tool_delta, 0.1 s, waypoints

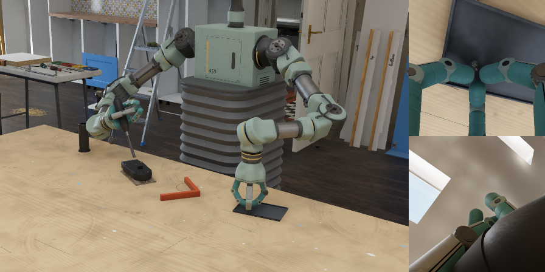R -227 450 1787, 64 -47 -60, 70 4 72, 24, tips 0 27 134, 12 12 155, -15 7 155. L 154 677 1500, 0 100 -1, 91 0 41, 8, tips 0 12 132, 10 -6 133, -10 -6 132. Base. Camera 689, 1 29 96, 100 -3 0

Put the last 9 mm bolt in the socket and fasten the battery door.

R500500500500500500504t507508493i499497499m499497500 L499499509500500492499t500500501i500500500m500500501 B500500500
